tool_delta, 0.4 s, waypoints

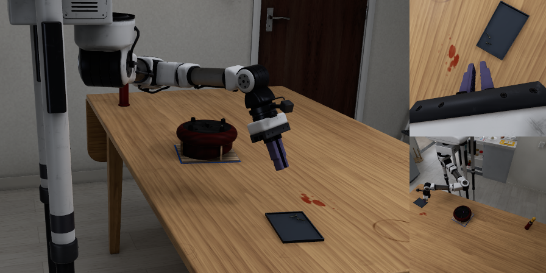R 204 474 1336, 34 90 -27, -62 0 -78, 11. Base. Camera 1347, 1 29 96, 100 -3 0

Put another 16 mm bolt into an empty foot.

R543543586521527467500 B500500500
